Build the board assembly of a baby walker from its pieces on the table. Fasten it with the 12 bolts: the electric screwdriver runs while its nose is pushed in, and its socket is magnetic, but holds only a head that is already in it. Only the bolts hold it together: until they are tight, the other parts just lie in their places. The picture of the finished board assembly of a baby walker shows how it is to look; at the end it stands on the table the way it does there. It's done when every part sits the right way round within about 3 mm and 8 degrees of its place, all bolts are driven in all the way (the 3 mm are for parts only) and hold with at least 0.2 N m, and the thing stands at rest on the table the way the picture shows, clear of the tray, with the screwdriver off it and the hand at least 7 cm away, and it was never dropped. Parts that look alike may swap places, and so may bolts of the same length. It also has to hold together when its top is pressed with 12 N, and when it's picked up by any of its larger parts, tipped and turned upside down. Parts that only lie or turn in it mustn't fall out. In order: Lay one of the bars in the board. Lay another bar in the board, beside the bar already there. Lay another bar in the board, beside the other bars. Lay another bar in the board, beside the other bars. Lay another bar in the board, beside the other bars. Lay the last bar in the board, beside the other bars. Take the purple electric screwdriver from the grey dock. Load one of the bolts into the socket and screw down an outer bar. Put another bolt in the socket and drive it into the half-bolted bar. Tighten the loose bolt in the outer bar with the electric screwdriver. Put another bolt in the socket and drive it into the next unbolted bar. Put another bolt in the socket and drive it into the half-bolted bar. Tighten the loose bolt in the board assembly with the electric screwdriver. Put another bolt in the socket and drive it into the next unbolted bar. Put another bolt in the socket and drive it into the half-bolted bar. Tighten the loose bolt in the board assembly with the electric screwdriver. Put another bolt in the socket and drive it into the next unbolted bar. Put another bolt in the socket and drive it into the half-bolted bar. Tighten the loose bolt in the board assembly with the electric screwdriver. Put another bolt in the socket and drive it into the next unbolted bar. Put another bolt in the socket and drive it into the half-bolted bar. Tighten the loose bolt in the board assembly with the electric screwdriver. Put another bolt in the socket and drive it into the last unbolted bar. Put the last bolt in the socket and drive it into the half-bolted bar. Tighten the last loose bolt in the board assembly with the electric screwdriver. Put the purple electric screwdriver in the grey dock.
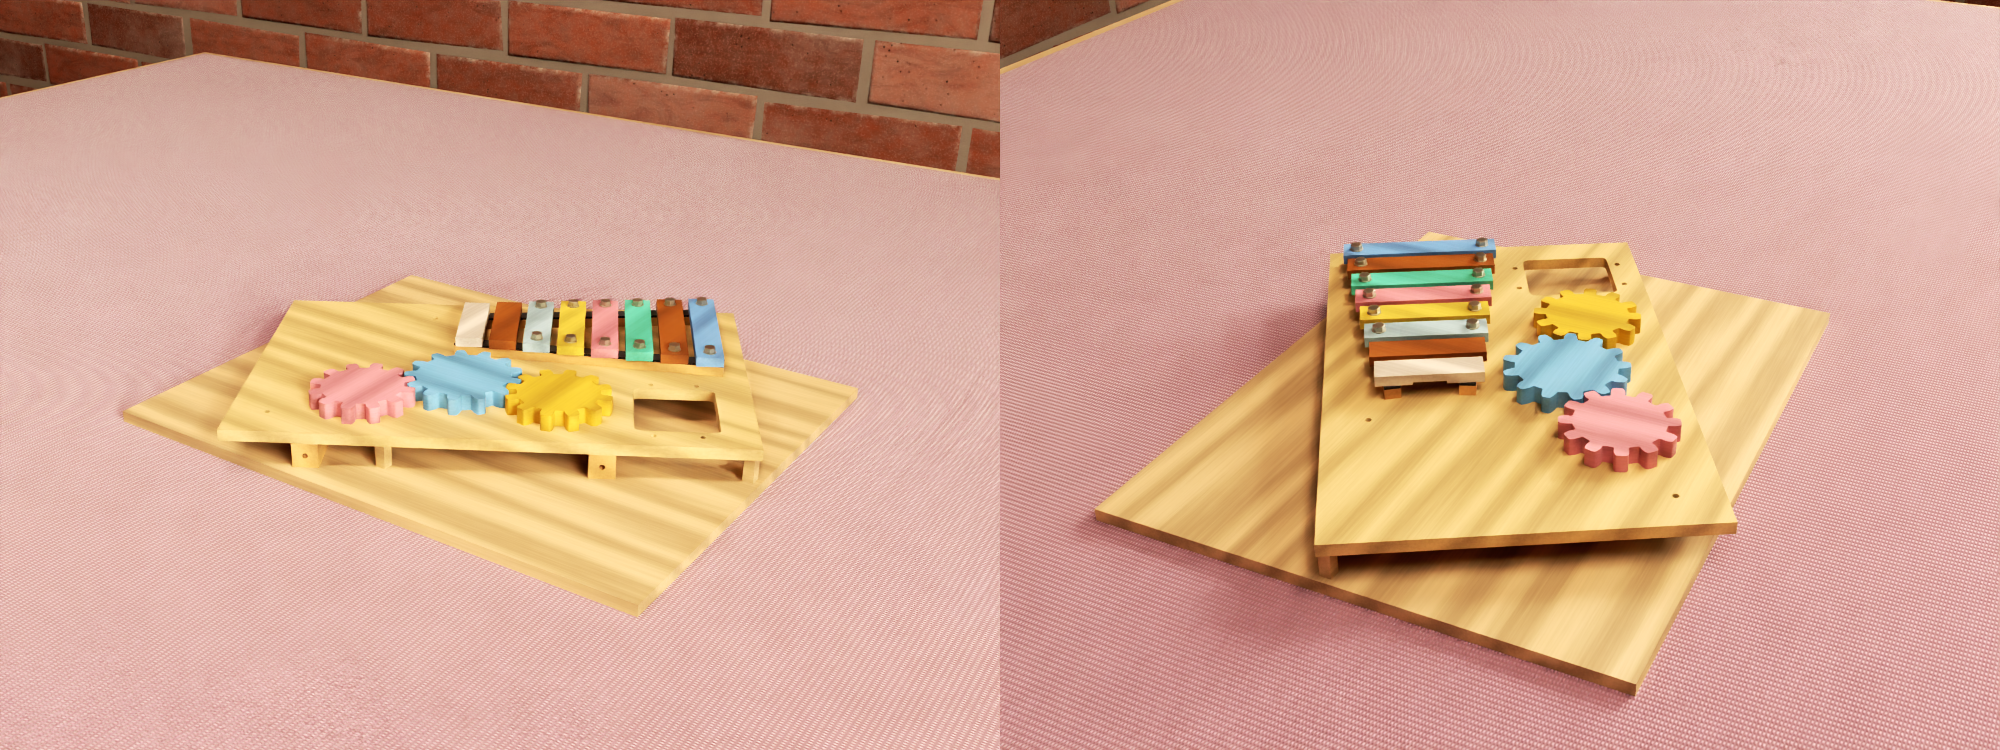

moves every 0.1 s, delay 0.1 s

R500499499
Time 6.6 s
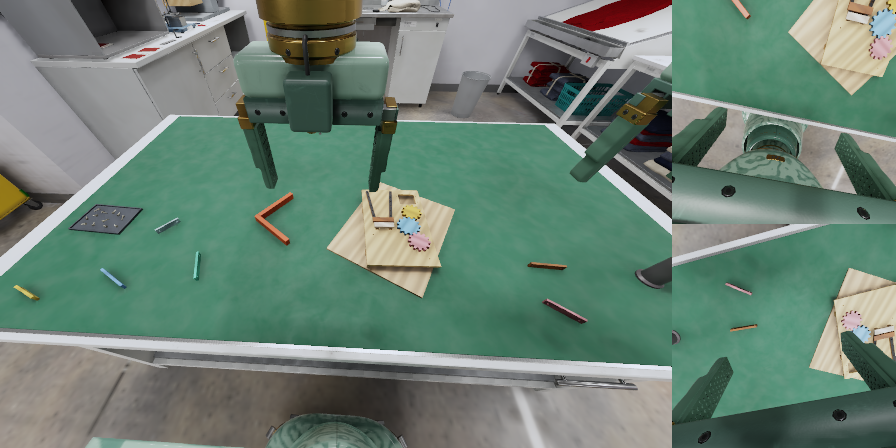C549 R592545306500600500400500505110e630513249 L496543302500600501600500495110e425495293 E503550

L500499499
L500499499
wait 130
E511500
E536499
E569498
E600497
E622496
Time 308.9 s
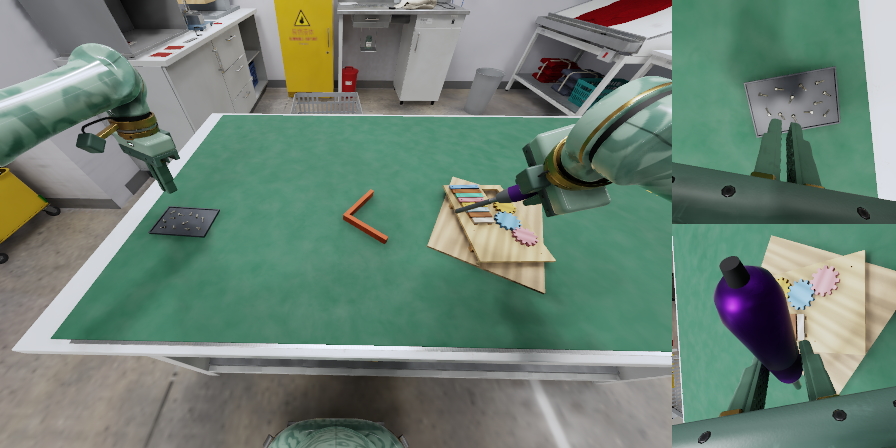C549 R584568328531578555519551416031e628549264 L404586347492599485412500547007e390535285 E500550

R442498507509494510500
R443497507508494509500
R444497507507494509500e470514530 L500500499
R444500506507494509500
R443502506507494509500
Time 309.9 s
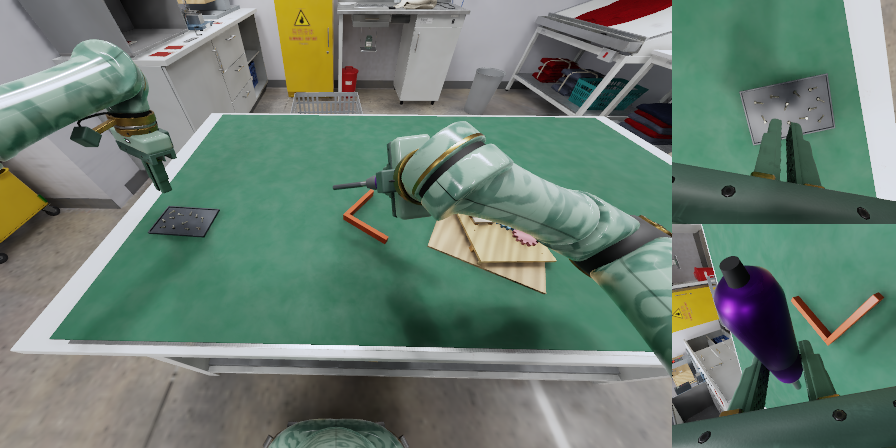C549 R521569336493563577511577438031e590564293 L403584346490598482413499549007e391534286 E500550

R471500501504497504500
R486499499
hold
R500499499
hold
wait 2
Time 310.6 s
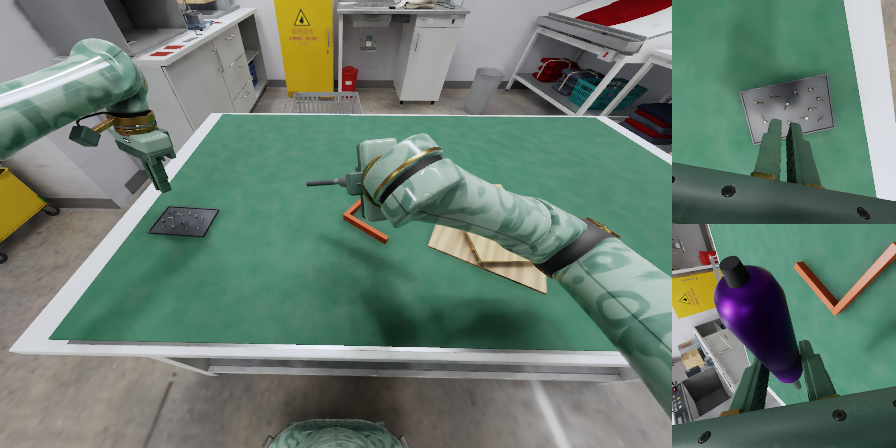C549 R513569336488560579510580440031e585566294 L403584346490598482413500549007e391534286 E500550

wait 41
L502502499500497500500
L506509498502489499500
L510518497505480498500
L512526496507472498500
L513532496507469498500
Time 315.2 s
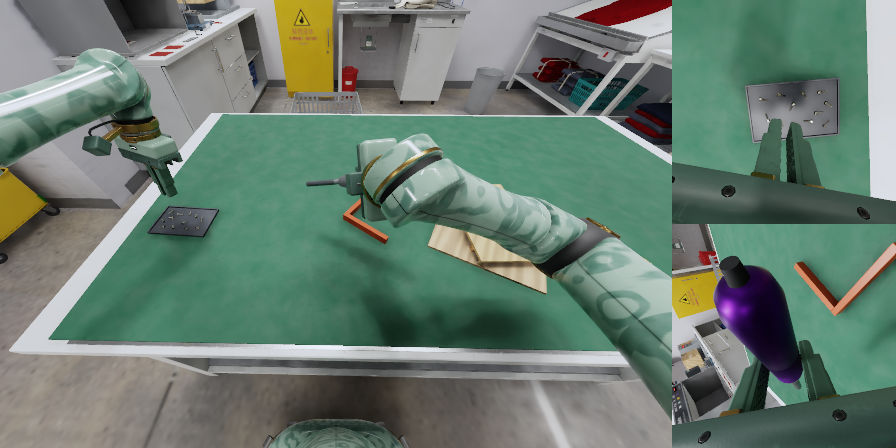C549 R513569336488560579510580440031e585566294 L406590346495599485404499528007e388537283 E500550

L512536496507468499500
L510533497507472500500e491510491
L508525497505480500500
L505514498503488500500
L502506498502495500500
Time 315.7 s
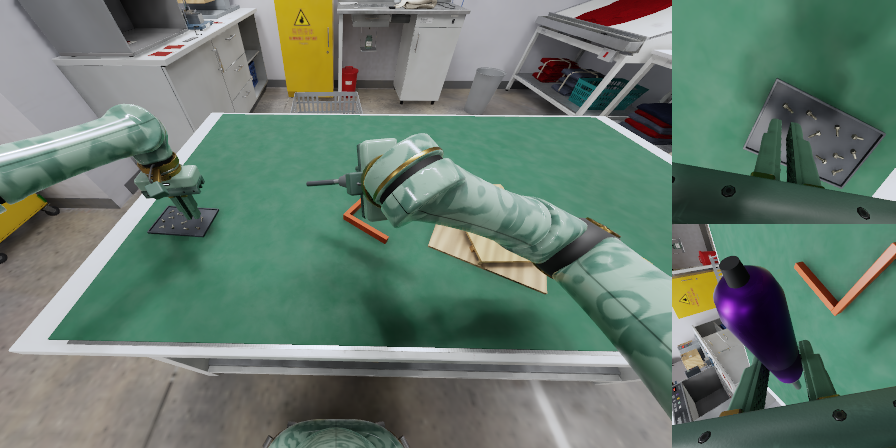C549 R513569336488560579510580440031e585566294 L411607344500600496402500479007e385542280 E500550

hold
hold
hold
hold
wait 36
L500503502
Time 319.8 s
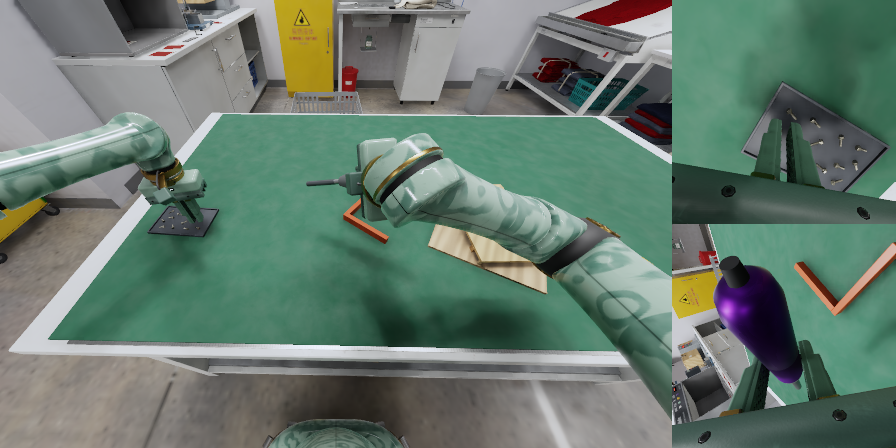C549 R513569336488560579510580440031e584566294 L412608344501600497403500477007e384543279 E500550

L499509505500501500500
L499512505500502500500
L499511503
L500507501
hold
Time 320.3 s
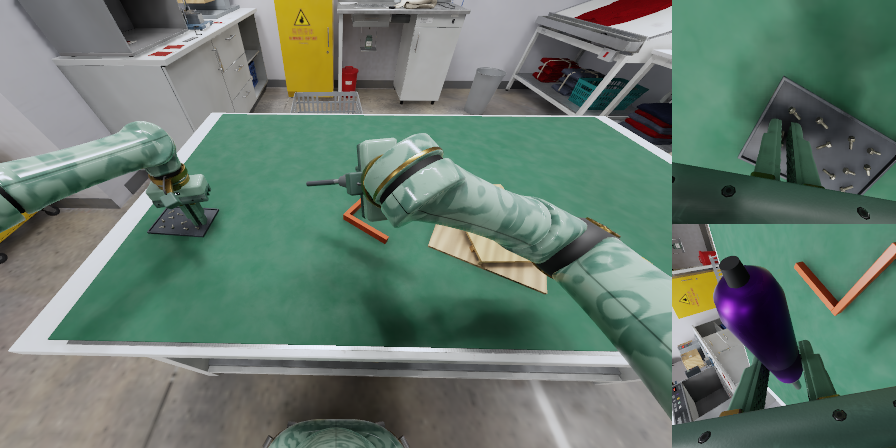C549 R513569336488560579510580440031e584566294 L411613346501600497402500479007e386545281 E500550

hold
L500502500500500500497
hold
L500502499500500500497
hold
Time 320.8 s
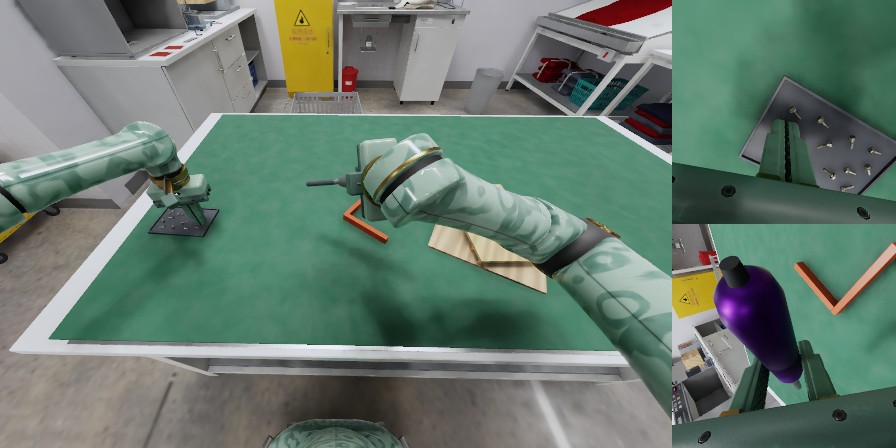C549 R513569336488560579510580441031e584566294 L411613346501600497402500479002e386545281 E500550

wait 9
L500494500
L500482500
L501473500
L500472499
L499481499
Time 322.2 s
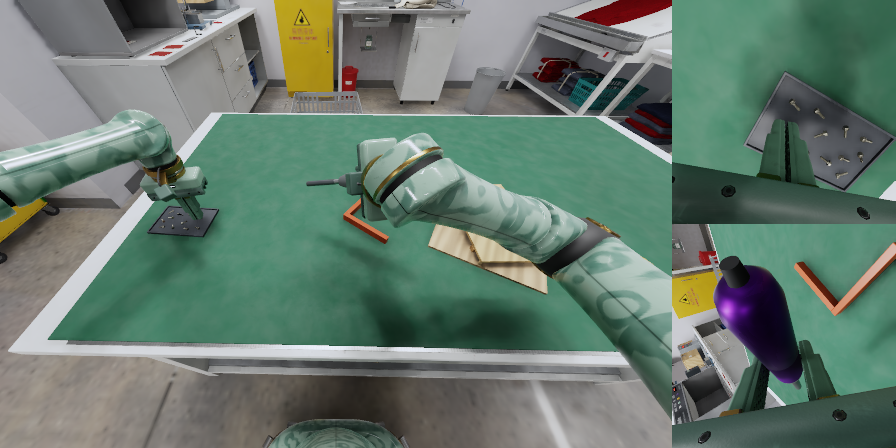C549 R513569336488560579510580441031e584566294 L411605347501600497402500479002e385541281 E500550

L499492499
hold
hold
hold
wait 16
Le500507499
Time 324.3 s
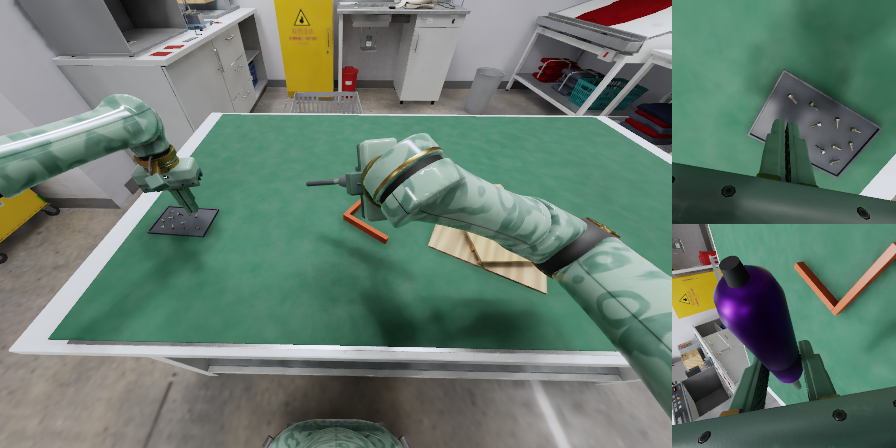C549 R513569336488560579510580440031e584566294 L411601346501600497402500479002e385541281 E500550

L500499500e501516499
Le502521499
Le503521499
Le504521499
L501499499e505522500
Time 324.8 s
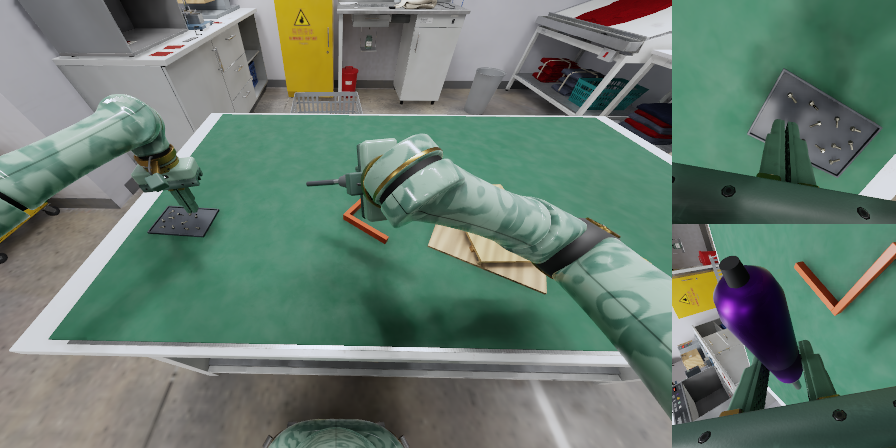C549 R513569336488560579510580440031e585567294 L411601347501600497402500478002e386551280 E500550

Le506522500
Le508521500
Le510521501
Le511521501
Le510516501
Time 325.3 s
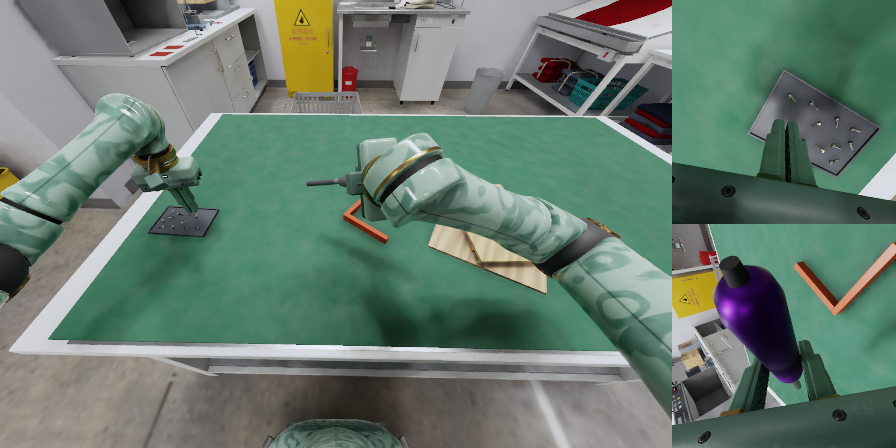C549 R513569336488560579510580440031e584566294 L411601347501600497402500478002e391563280 E500550

hold
hold
L500499499
hold
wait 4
L502498500501495500500
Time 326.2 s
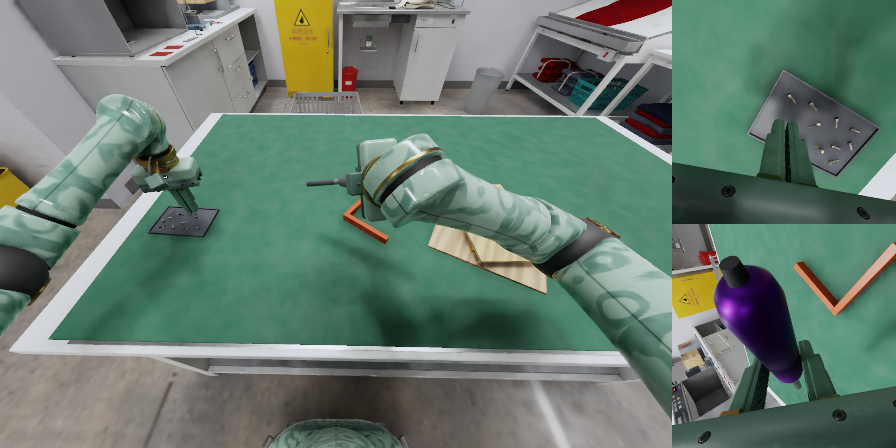C549 R513569336488560579510580440031e585566294 L411601347501600497402500478002e392564281 E500550

L507496500501485500500
L512493500501474501500
L516490500501464501500
L518489501502459501500
L520489502502456501500
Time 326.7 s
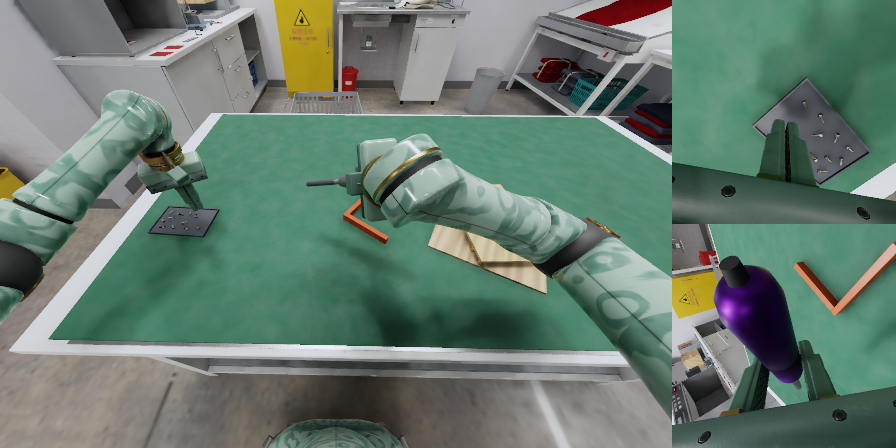C549 R513569336488560579510580441031e585566294 L417598347500600500422500437002e392560282 E500550

L520489502501456501500
L519490502501455502500
L519491502500455502500e509488511
L521492502500456502500
L521493502500456502500
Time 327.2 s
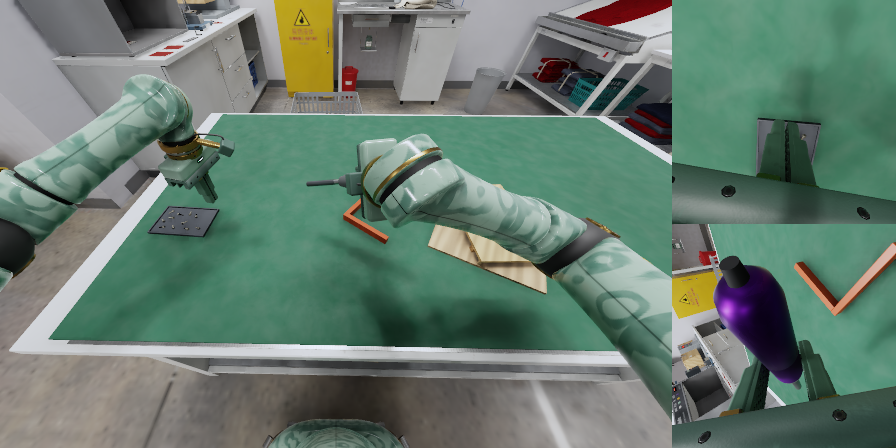C549 R513569336488560579510580440031e585566294 L426594348497600501487500401002e394554286 E500550

L520492501500455502500
L519493501499456502500
L519494502499456501500
L519495502499455501500
L519495500498455501500
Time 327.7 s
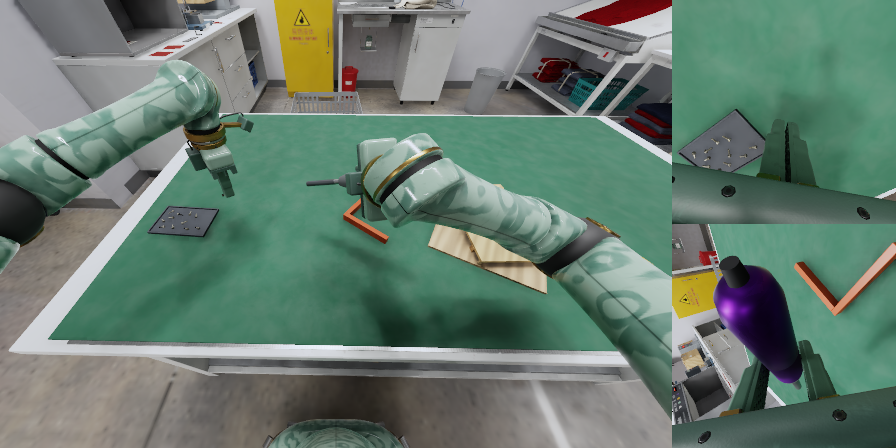C549 R513569336488560579510580441031e584566294 L439590350495600495572500431002e402543293 E500550

L520495499498456501500
L521495499498456501500
L521496499498456500500
L520496500498456499500
L519496501498456499500
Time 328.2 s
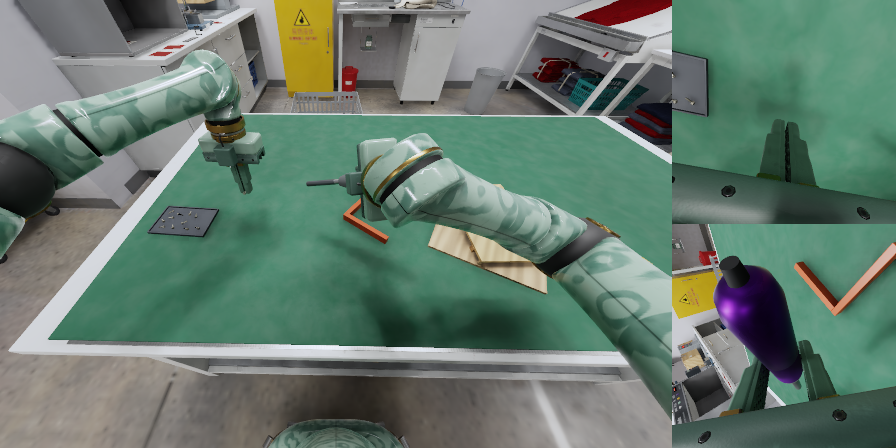C549 R513569336488560579510580440031e584566294 L449588350500599489600500500002e408537296 E500550

L521497501498456499500
L521497502499457499500
L520498502499458498500
L517498502499463498500
L514499501499471499500
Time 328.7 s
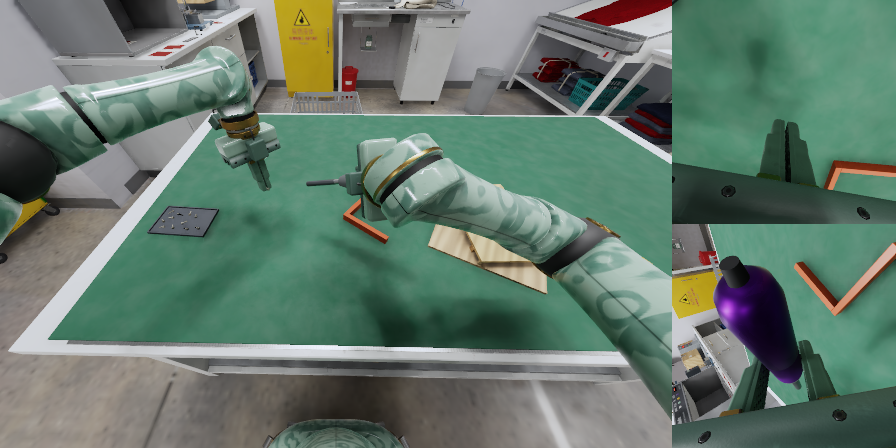C549 R513569336488560579510580440031e584566294 L461587351512599490562500579002e412531298 E500550

L510500500500481499500
L504500500500491499500
hold
hold
L500499499
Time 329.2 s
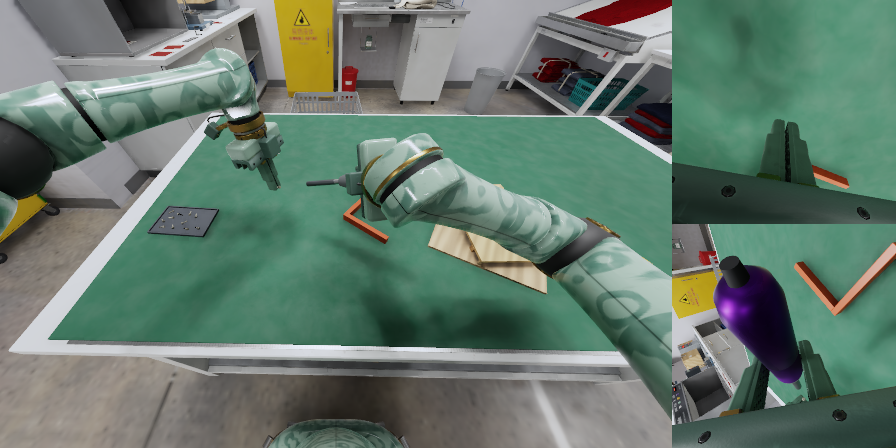C549 R513569336488560579510580440031e584566294 L464587352516599493541500591002e412531298 E500550

hold
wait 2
R495500499
R486502500
R479504501
R476507502
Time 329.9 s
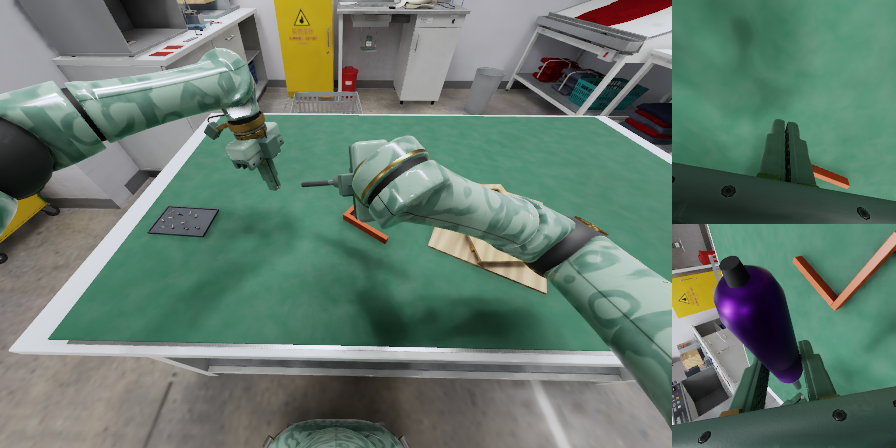C549 R508570337489560579510580440031e579567295 L464587352516599493541500591002e412531298 E500550

R478509504
R482508505 L500499499
R488505503
hold
hold
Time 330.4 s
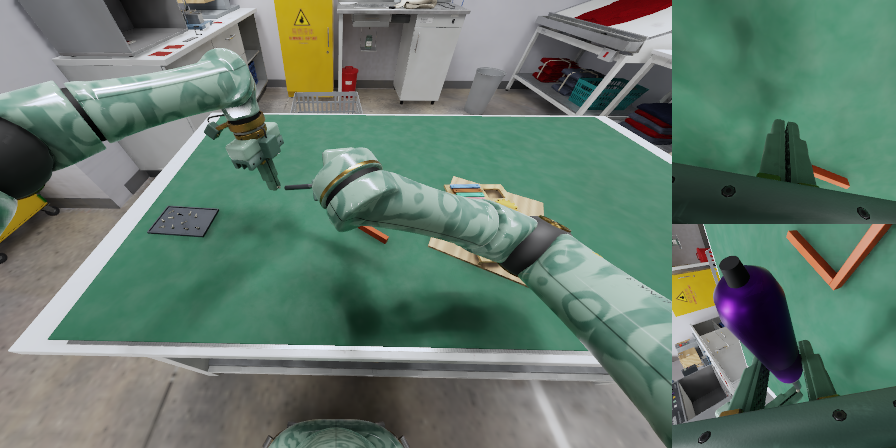C549 R499574339489560579510580440031e573568296 L464587352516599493541500591002e412531298 E500550

hold
hold
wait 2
R500498500
hold
hold
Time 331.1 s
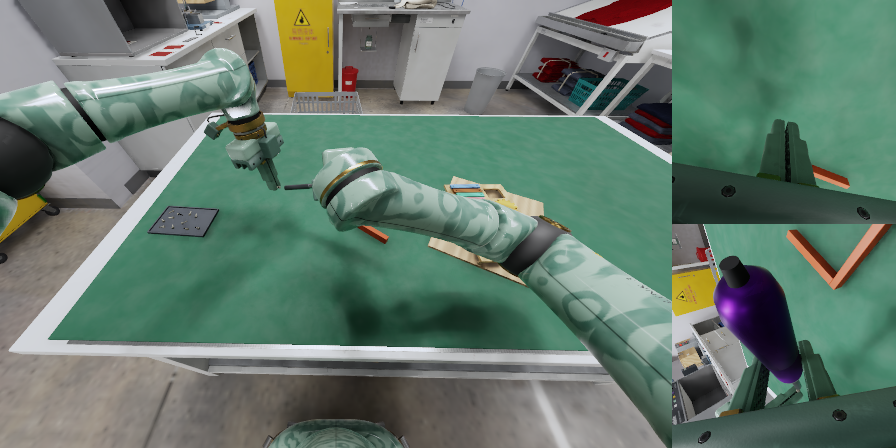C549 R499574339488560579510580440031e573568296 L464587352516599493541500591002e412531298 E500550

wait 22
R496500500
R490501501
R487501501
R490499501 L500498499
R496498501
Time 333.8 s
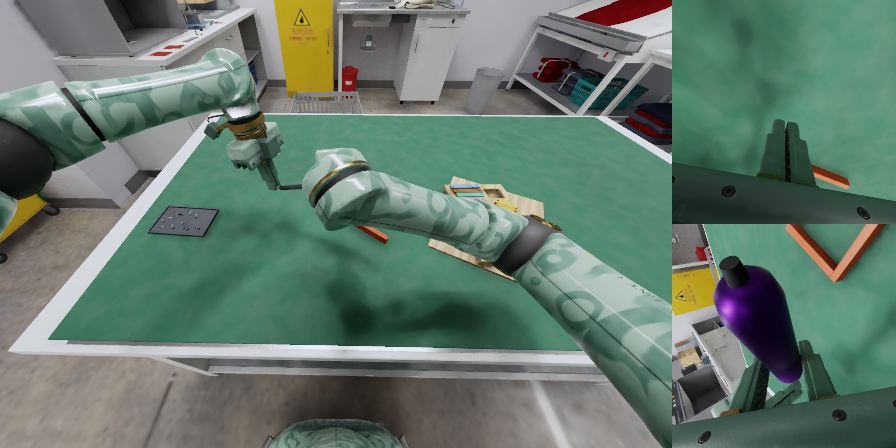C549 R496575340489560579510580440031e569568297 L464587352516599493541500591002e412531298 E500550

R499499501
R500501501
R500501499
hold
R498498498500500500500
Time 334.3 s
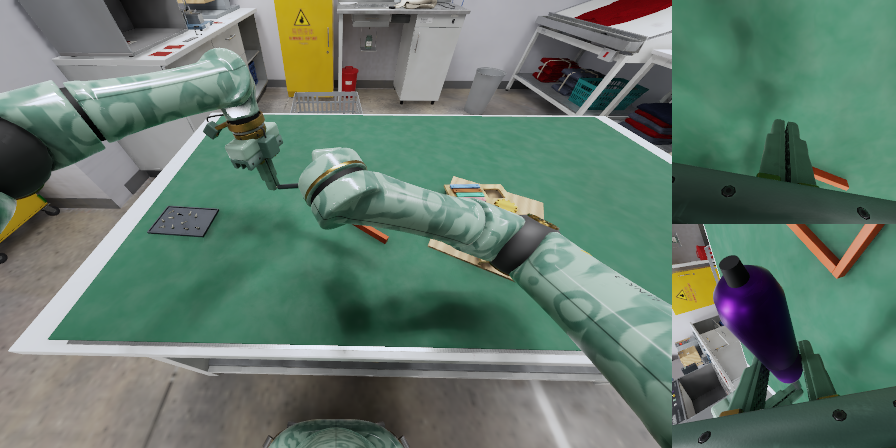C549 R495575340488560579510580441031e569568297 L464587352515599493541500591002e412531298 E500550

R498497499
R499498502
R500500502
R500502500
hold
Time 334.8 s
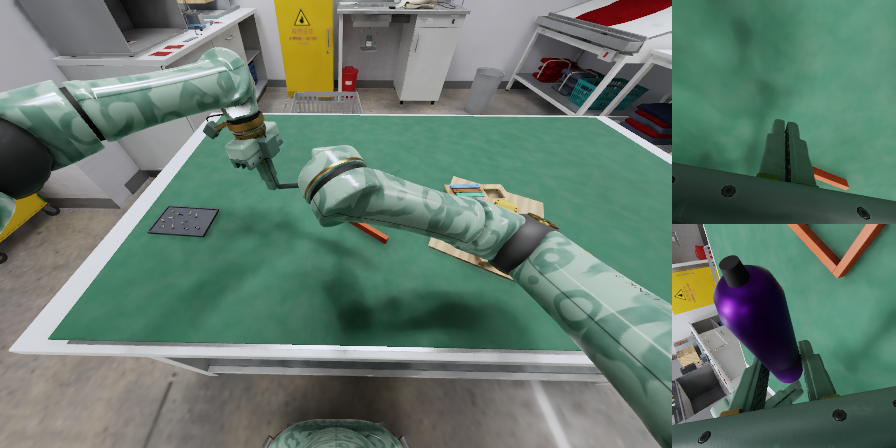C549 R495575341488560579510580440031e569568297 L464587352515599494541500591002e412531298 E500550

R498500497
hold
R498498499
hold
R499499500
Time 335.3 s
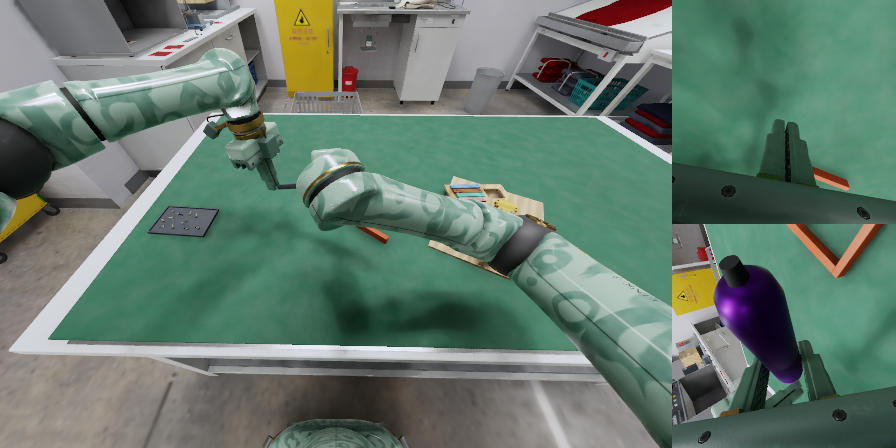C549 R495575340489560579510580441031e568568297 L464587352515599493541500591002e412530298 E500550

hold
hold
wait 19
R497499500
R496500501
R496500501
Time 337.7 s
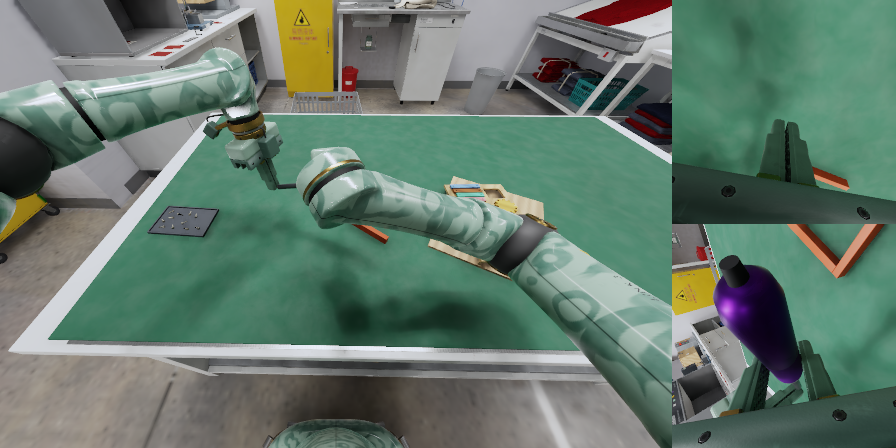C549 R495575341489560579510580441031e568568297 L464587352515599493541500591002e412530298 E500550

R497500501
hold
hold
R500499499
R501499498
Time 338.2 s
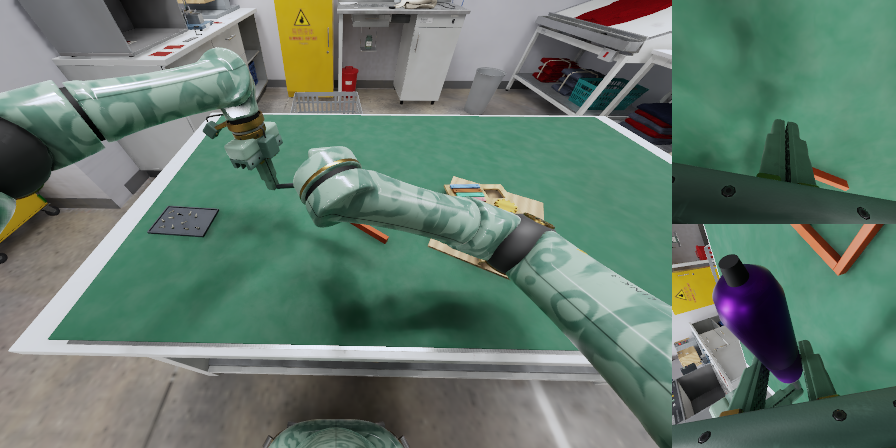C549 R494575341488560579510580441031e568568297 L464587352515599493541500591001e412530298 E500550

R501498497
hold
hold
hold
R500499499
hold
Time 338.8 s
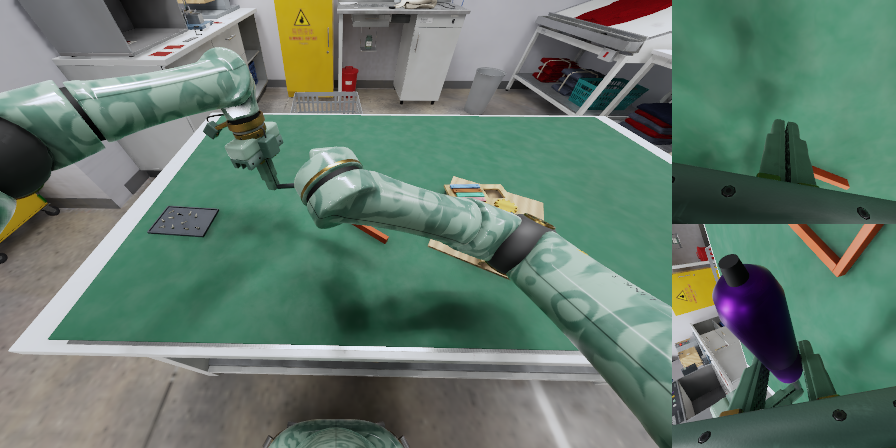C549 R495575341489560579510580441031e568568297 L464587352515599493541500591002e412530298 E500550

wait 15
R501499498
R502498498
hold
hold
R500499498
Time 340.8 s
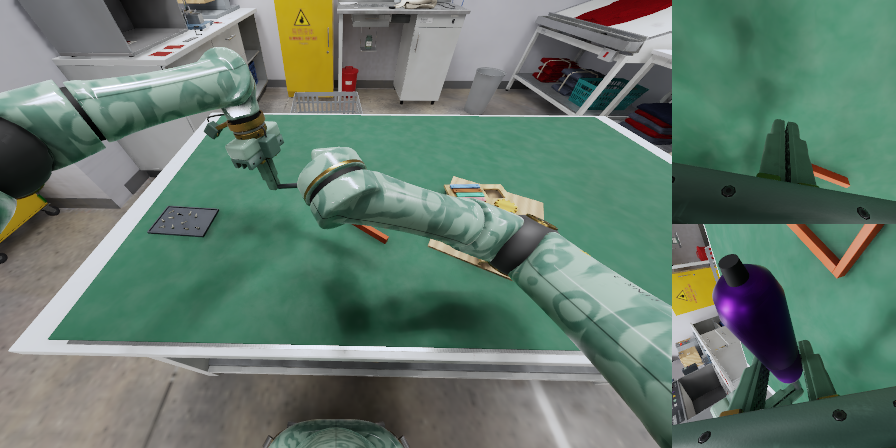C549 R495575340488560579510580441031e568568297 L465587352516598493541500591002e412530298 E500550

hold
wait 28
R500498499
R499499499 L500499500500500500515
L500500500500500500506
R499499500 L500501499500500500493
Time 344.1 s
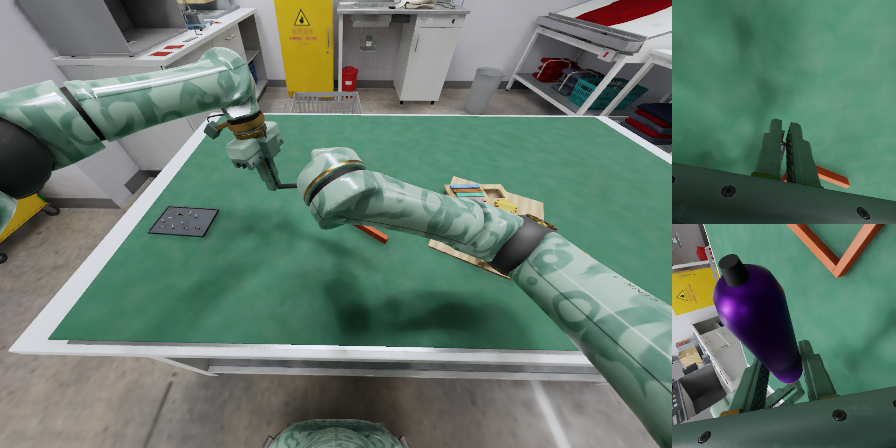C549 R495575340488560579510580441031e568568297 L464587352516598493541500591017e412531298 E500550

hold
R500498499 L500499499
hold
hold
R507496496 L494499501501501500500
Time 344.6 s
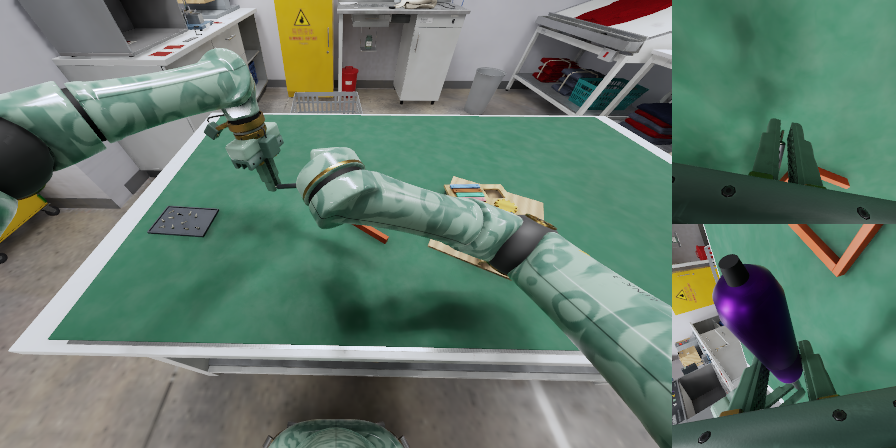C549 R495575341488560579510580441031e568568297 L464587352516598493541500591009e412531298 E500550

R516492492 L484499505501503501500
R526489495499498497500 L472500504501513502500
R534488503496495492500 L462502499502528502500
R539488510494492488500 L455506496503538503500
R542488515492490486500 L453510495504542504500
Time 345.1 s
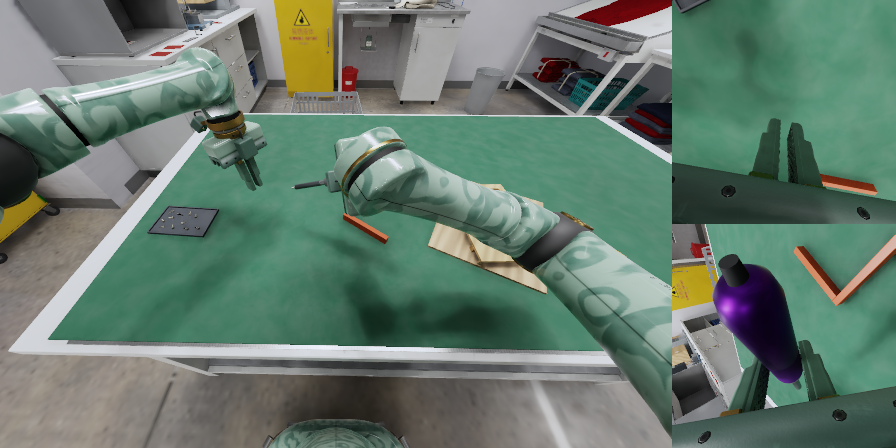C549 R510570341489566575523575438031e581564296 L447589353509599492572499569009e405534295 E500550

R545487518492490484500 L453513496504543503500
R544488517494489483500 L452515496504544502500
R543489518495489483500 L452517495505544502500
R544489521496489482500 L453518493506544501500
R543490523497489482500 L455519494505542500500
